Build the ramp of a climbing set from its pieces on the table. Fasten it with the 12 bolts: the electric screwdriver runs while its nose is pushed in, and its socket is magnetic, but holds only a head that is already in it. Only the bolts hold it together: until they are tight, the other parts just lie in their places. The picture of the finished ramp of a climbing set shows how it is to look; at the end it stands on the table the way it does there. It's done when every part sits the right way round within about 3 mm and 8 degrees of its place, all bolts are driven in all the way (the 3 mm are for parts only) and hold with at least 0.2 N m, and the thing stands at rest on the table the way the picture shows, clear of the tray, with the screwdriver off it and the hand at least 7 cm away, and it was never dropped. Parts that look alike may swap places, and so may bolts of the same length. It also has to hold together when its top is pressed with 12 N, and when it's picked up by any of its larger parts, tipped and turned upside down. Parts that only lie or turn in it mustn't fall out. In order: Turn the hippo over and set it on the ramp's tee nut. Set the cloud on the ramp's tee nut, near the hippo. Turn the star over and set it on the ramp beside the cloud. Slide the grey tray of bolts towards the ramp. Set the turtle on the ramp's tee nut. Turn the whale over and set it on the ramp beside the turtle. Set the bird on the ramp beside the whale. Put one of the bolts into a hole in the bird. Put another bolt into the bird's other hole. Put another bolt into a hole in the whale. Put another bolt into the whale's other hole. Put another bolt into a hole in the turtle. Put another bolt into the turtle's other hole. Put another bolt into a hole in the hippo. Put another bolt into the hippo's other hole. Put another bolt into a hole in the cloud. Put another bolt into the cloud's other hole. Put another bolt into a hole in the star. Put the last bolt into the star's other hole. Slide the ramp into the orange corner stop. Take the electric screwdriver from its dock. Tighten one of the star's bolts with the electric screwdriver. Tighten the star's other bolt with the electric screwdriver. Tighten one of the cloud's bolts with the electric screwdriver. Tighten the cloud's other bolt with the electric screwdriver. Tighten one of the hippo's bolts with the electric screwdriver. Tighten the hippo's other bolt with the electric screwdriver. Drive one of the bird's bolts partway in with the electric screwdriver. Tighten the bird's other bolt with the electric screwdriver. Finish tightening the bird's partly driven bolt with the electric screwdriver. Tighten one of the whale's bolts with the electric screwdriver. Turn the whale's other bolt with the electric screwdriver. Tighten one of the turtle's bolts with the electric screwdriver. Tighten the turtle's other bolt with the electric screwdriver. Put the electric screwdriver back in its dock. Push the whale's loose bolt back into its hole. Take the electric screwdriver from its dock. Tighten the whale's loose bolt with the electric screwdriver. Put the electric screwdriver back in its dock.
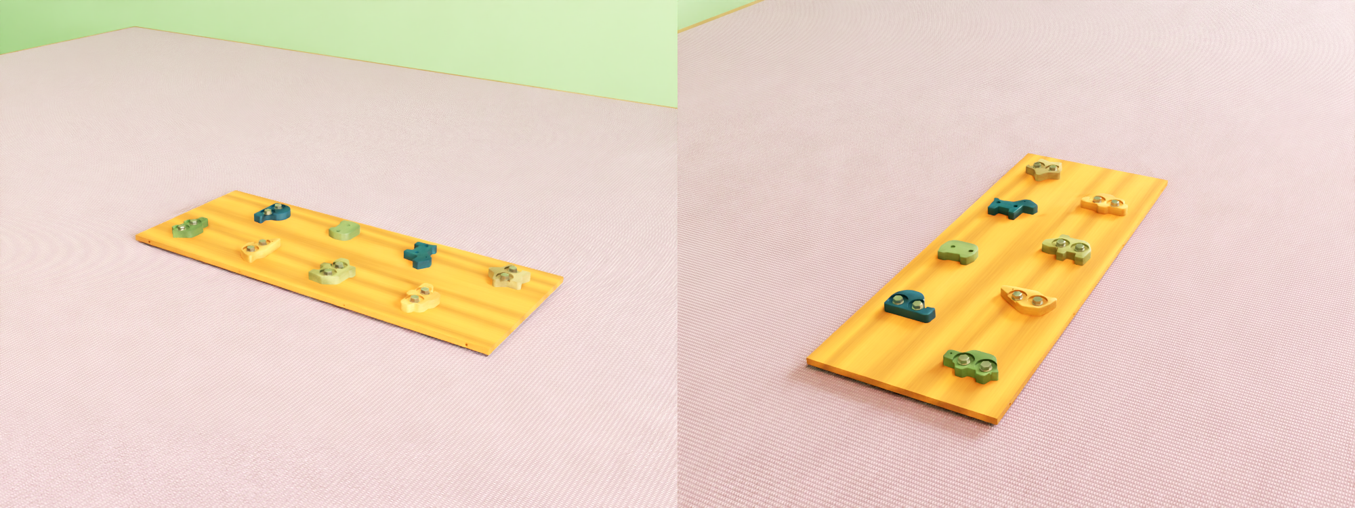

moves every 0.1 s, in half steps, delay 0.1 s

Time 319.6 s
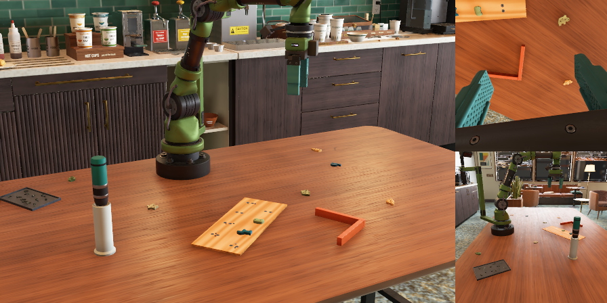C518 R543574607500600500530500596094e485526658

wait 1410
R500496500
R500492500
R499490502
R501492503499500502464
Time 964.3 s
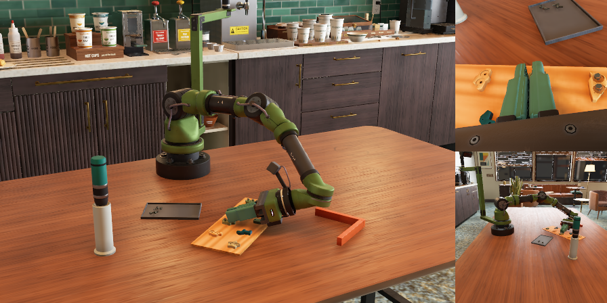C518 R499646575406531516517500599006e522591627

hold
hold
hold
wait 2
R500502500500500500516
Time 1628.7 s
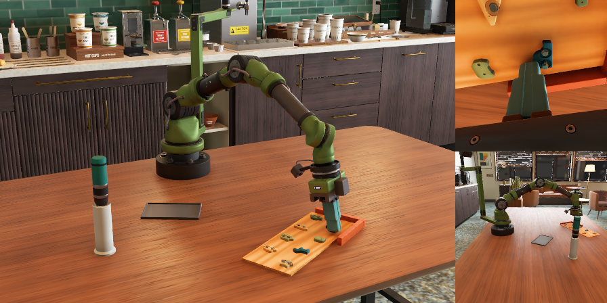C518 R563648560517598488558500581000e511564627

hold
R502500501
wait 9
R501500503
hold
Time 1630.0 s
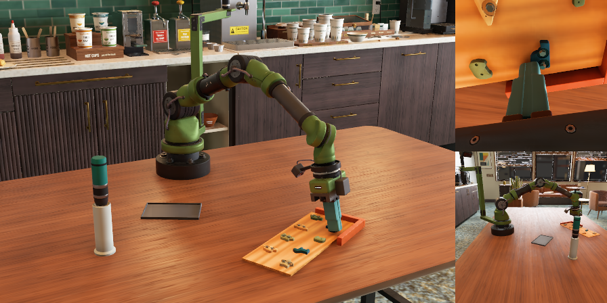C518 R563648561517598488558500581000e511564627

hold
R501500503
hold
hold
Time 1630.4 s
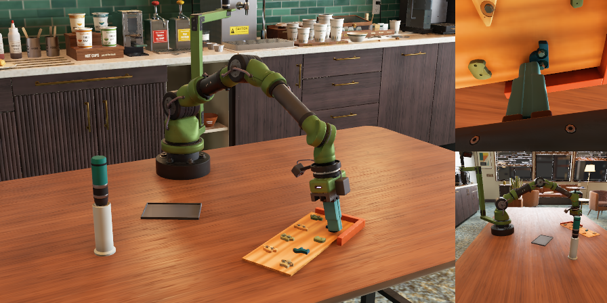C518 R563648561517598488558500581000e511563627

R502502501
hold
hold
hold
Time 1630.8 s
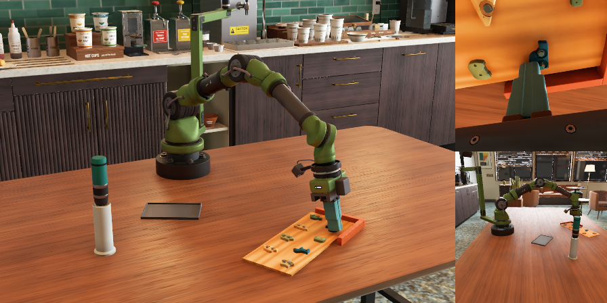C518 R563649561517598488558500581000e511564627

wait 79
R501500503
R503500504
R504502504
hold
R505502507
hold
R507504508
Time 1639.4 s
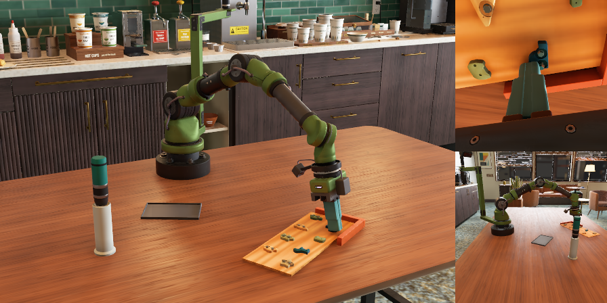C518 R563648561516598487558501581000e511563628

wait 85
R506504510
hold
R508504511
R509504513
R511504514
hold
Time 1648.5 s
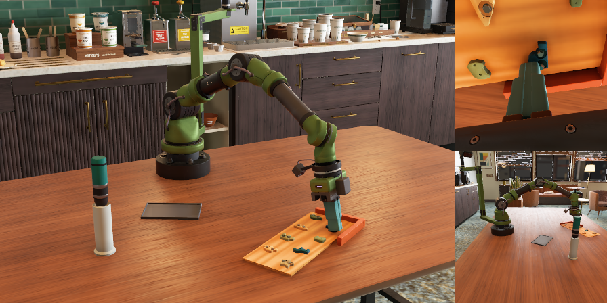C518 R563648561516598486559502581000e511563628

R512504517
hold
R513504518
R514504521
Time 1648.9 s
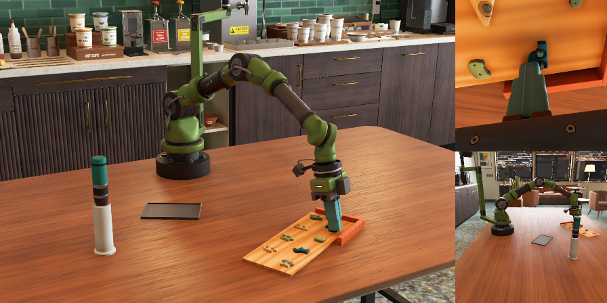C518 R563648561516598486559502581000e512563628

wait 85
R516506521
R518506522
hold
R519506525
R521506526
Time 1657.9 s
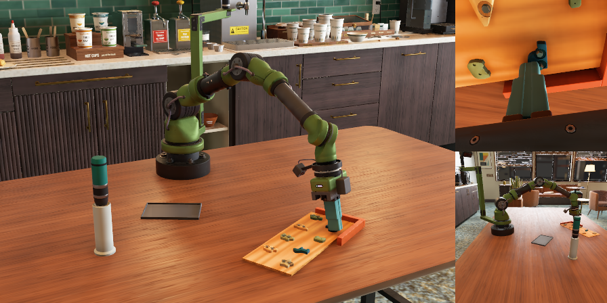C518 R563648562515598485559503581000e512563629

hold
R522508529
hold
R523508529
hold
R524510532
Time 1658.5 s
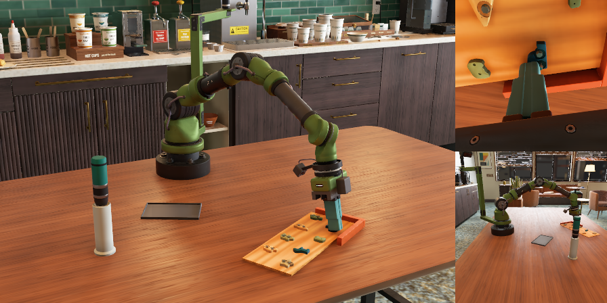C518 R563648562515598484559504581000e512563629

hold
hold
hold
hold
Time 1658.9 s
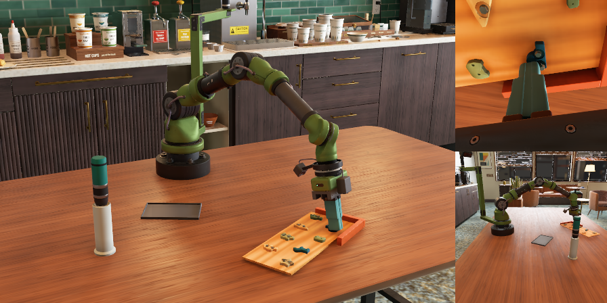C518 R564648562514598484559505581000e512562630

hold
hold
hold
hold
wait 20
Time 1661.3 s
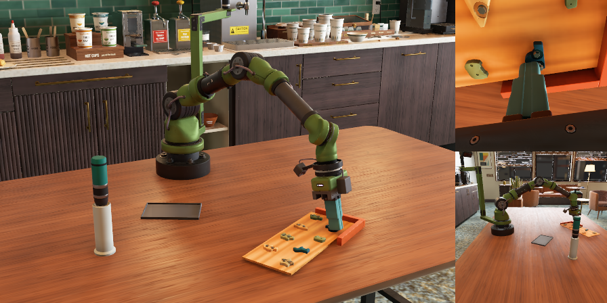C518 R564648562515598484559504581000e512562630

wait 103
R521510526
R518510522
R517508520
R515508519
R513506515
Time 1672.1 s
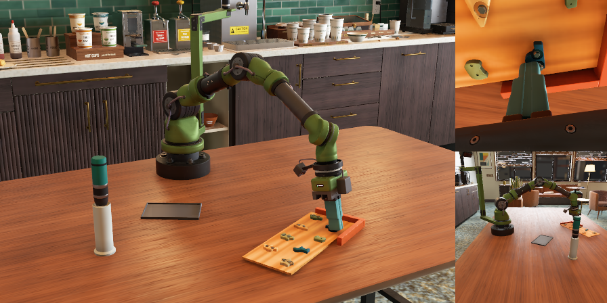C518 R564648562515598485559503581000e512563629

R512506513
R509506509
R508504506
R506504505
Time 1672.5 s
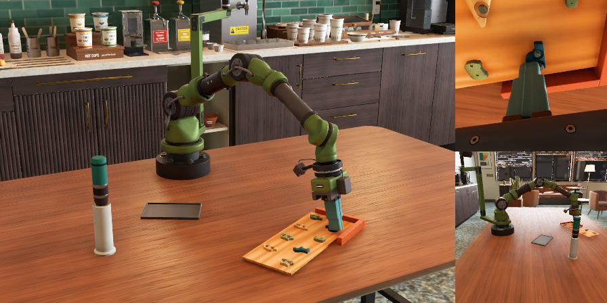C518 R564648562516598487559501581000e512563628

R504504502
R502502501
R499502497
R498502495
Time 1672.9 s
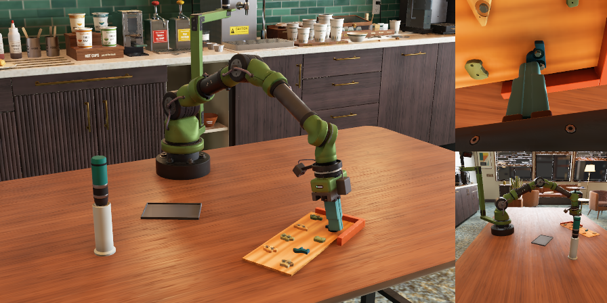C518 R564648562516598488558500581000e511563628

R496500491
R493500492
hold
R499500497
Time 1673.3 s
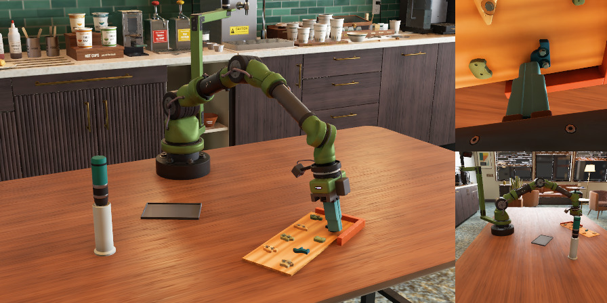C518 R563649561517598488558500581000e511564627

hold
hold
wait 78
R500496500
R499492502
